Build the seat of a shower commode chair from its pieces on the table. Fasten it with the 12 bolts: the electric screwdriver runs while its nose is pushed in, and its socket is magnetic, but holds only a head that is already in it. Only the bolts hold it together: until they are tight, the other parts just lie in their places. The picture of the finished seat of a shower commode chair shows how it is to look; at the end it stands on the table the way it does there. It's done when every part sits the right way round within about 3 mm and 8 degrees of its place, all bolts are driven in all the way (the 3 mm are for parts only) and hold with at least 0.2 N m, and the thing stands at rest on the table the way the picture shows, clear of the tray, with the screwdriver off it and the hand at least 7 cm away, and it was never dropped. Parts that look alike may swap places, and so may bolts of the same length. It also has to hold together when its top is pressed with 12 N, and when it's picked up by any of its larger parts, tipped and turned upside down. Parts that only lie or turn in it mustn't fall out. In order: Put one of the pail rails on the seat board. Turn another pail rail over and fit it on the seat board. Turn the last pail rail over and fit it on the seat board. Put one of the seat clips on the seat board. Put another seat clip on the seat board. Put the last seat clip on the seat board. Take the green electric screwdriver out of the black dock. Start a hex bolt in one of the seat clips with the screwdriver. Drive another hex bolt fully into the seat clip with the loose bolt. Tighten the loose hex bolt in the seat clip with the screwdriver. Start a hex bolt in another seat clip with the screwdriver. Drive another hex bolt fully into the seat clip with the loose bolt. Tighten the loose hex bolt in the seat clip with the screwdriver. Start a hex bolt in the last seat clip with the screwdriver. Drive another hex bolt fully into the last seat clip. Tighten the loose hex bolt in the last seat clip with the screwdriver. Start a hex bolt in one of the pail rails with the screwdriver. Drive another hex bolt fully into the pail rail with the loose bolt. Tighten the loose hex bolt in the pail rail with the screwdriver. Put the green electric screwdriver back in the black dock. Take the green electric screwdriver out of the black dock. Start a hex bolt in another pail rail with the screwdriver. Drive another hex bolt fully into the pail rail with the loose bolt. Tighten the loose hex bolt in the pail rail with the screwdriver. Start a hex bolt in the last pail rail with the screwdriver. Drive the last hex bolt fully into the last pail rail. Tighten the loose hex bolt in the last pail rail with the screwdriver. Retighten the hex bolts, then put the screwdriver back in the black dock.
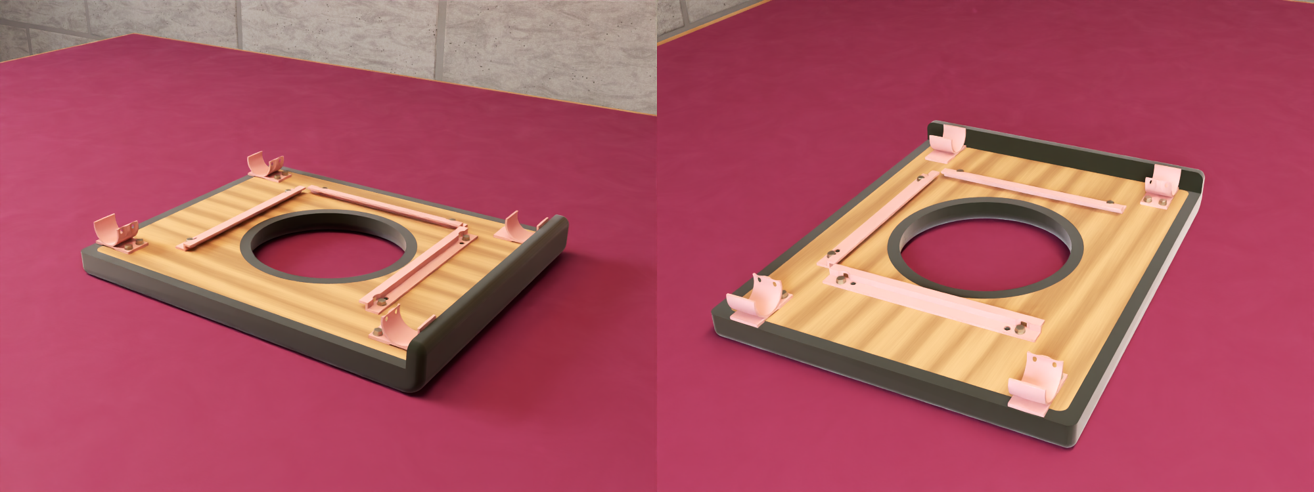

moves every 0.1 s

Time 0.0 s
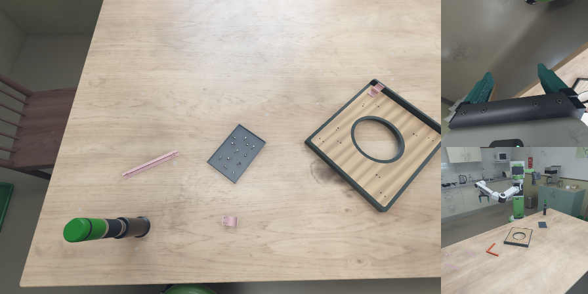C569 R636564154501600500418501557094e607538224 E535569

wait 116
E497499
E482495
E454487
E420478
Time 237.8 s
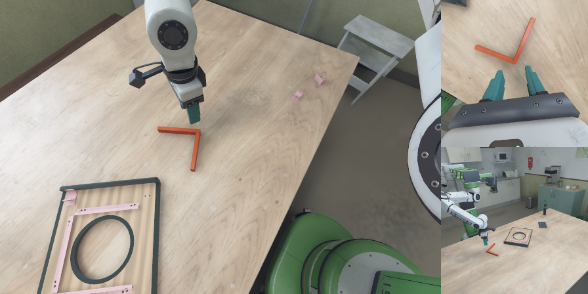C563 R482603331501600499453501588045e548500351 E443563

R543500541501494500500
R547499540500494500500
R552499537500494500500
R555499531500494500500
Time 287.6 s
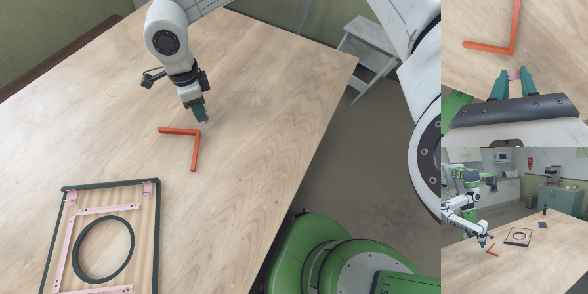C563 R484614332520598494468513594028e549525356 E443563

R468500460494464493500
R468500459493464493500
R469500459491465492500
R469500460490466492500
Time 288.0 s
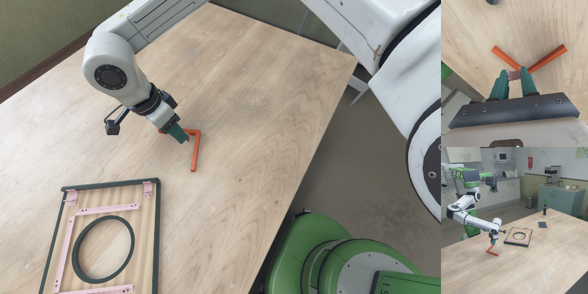C563 R471614315534594497428528563028e523528352 E443563

R470500459489465492500
R470500456487464491500
R475500452485463491500
R482501451484463490500
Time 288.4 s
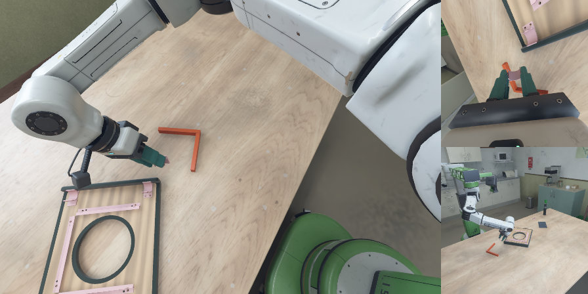C563 R459614295547588500412547511028e499533340 E443563

R490501450483464490500
R495500448482467490500
R498500448481469490500
R499500449480470490500
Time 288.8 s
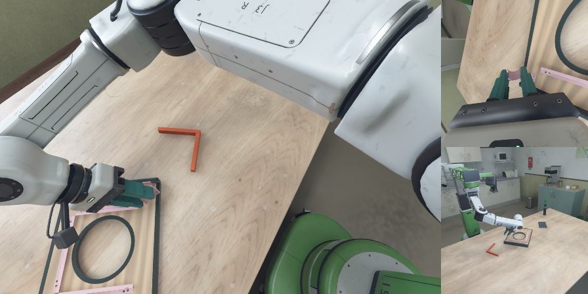C563 R457615274559580504428555457028e483540326 E443563

R500500450480470490500
R501501449479471490500e472508458
R502502449478472489505
R501501449477473489500e476506454
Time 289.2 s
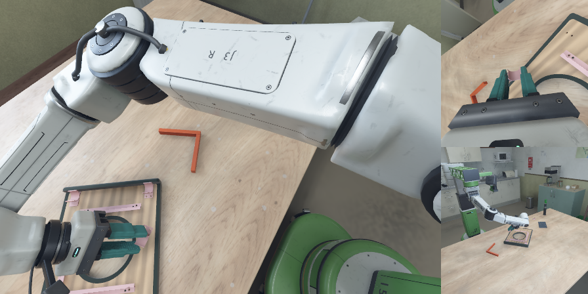C563 R458617252569572507464543417028e471547308 E443563

R501501449476474489500e479508453
R501498450475475489500e483508452
R502499454476478489500e486507454
R502500459478481491500
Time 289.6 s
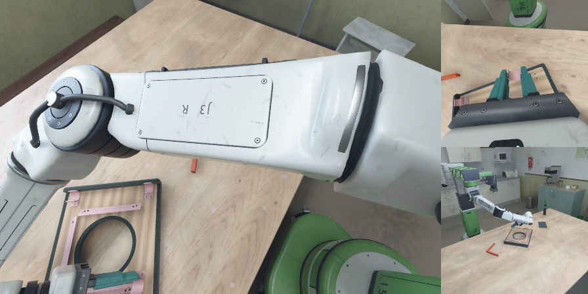C563 R459617231578562509501513401028e464551288 E443563

R501503470484487494500
R501509482490492496500
R501510492
hold
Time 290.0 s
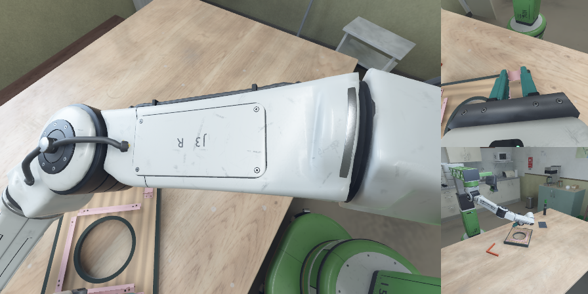C563 R459619224580559510512500401028e463555277 E443563

R500501500500500500500
hold
hold
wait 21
R501500499
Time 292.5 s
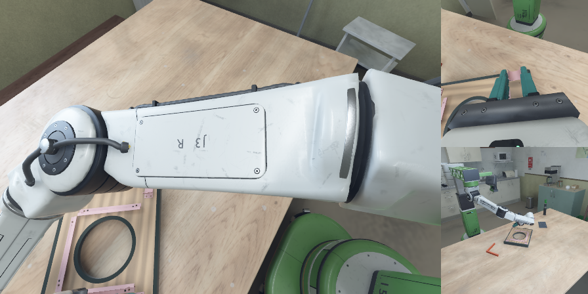C563 R459620224580559510512500401028e463555277 E443563

R501502496500500501500
R500506492501500502500
R500509487502500503500
R501510486502500503500
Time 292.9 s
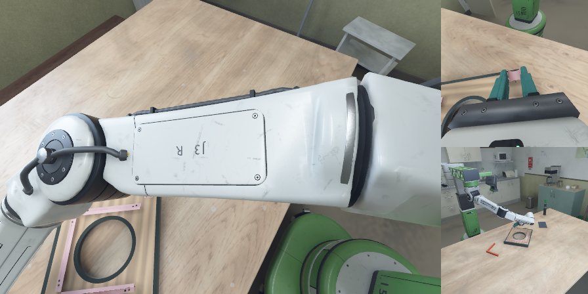C563 R459622221579561510512502401028e462556274 E443563

R501508491501500503500
R501507496
R500508499
R500508499
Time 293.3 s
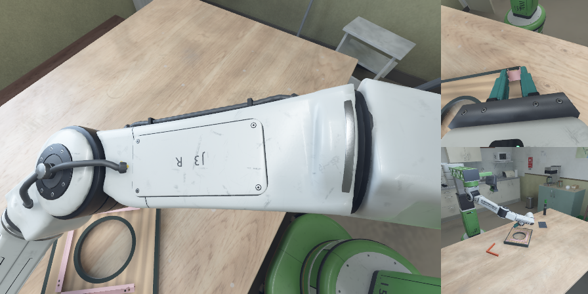C563 R460626219577563511512503401028e463557271 E443563

R500507500
R500504500
R500502500
hold
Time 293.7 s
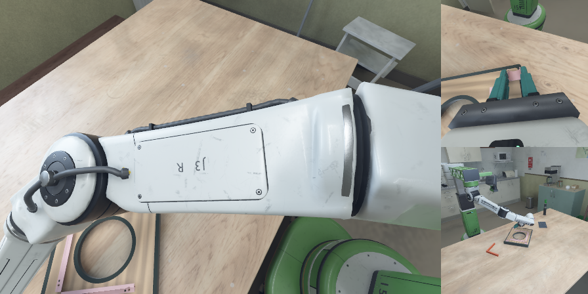C563 R460627219578562511512503401028e463558270 E443563

hold
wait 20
R501501500500500501514
R501501500500500500507
hold
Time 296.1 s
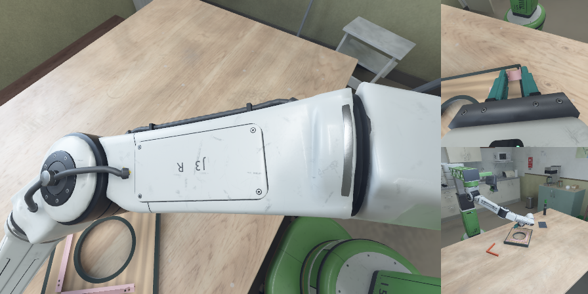C563 R460628219578562511512502401035e463559271 E443563

hold
hold
R499497500
R499495500
